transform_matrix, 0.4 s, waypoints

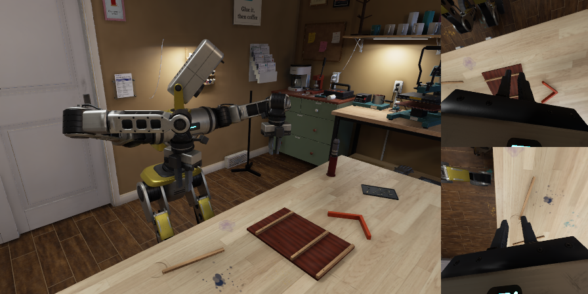R 405 -184 257, 0 0 -100, 94 35 0, 27. L 361 264 254, 0 0 -100, 41 91 0, 15. Base. Camera 1085 -537 679, -75 55 -36, 59 81 0
right matrix: -0.354 0.935 -0.004 0.405 0.935 0.354 0.003 -0.184 0.004 -0.003 -1.000 0.257; gripper: 0.027
left matrix: -0.912 0.411 -0.002 0.361 0.411 0.912 -0.004 0.264 0.000 -0.005 -1.000 0.254; gripper: 0.015
base: 0.000 0.000 0.000

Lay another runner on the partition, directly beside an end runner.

right matrix: -0.286 0.958 -0.004 0.391 0.958 0.286 0.004 -0.214 0.005 -0.002 -1.000 0.257
left matrix: -0.879 0.477 -0.002 0.379 0.477 0.879 -0.005 0.237 0.000 -0.005 -1.000 0.254
base: 0.000 0.000 0.053
